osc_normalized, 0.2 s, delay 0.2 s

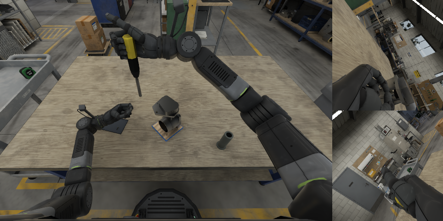R 437 159 1240, -58 82 0, 82 58 0, 0, tips 66 95 80, 22 48 75, 5 45 76, -11 44 76, -29 47 75. L 472 160 917, -23 -95 20, -96 26 12, 0, tips 19 -41 106, 19 -54 107, 7 -45 63, -10 -43 56, -22 -42 51. Base. Head 0 50. Camera 79 1 1412, 63 0 -78, 0 -100 0

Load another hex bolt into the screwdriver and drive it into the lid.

[0.002, 0.051, 0.007, 0.000, 0.000, 0.000, 1.00, 0.000, 0.000, 0.000, 0.000, 0.000, 0.000, 0.000, 0.000, 0.000, 0.000, 0.000, 0.000, 0.000, 0.000, 0.000, -0.003, -0.019, 0.006, -0.022, -0.025, 0.057, 1.00, 0.000, 0.000, 0.000, 0.000, 0.000, 0.000, 0.000, 0.000, 0.000, 0.000, 0.000, 0.000, 0.000, 0.000, 0.000, 0.000, 0.000, 0.000, 0.000, 0.000]
